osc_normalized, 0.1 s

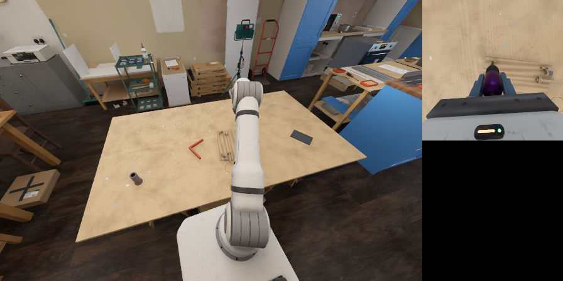R 687 -341 180, 0 -35 -94, -100 7 -2, 35. Base. Head -19 48. Camera -1 125 824, 64 -21 -74, -32 -95 0

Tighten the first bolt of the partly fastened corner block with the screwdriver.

[0.017, -0.038, 0.021, 0.093, 0.001, -0.001, 0.99, 0.000, 0.000, 0.000, 0.000, 0.000]
